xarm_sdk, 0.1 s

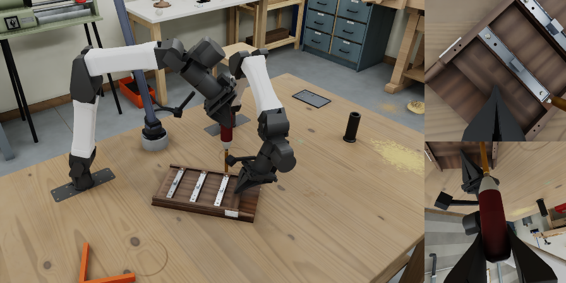R 347 71 243, 43 56 -71, -79 61 -1, 35. L 411 62 30, -11 -40 -91, -97 26 0, 0. Camera 1027 -464 782, -67 47 -58, 59 81 -2
right.set_servo_cartesian([346.7, 71.1, 242.9, -179.5, 45.0, -127.1])
right.set_gripper_position(395)
left.set_servo_cartesian([411.3, 61.8, 30.1, 179.8, -24.3, -104.8])
left.set_gripper_position(0)

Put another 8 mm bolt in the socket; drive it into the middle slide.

right.set_servo_cartesian([346.8, 70.9, 242.9, -179.5, 45.1, -127.1])
right.set_gripper_position(339)
left.set_servo_cartesian([411.3, 62.0, 30.0, 179.8, -24.3, -104.8])
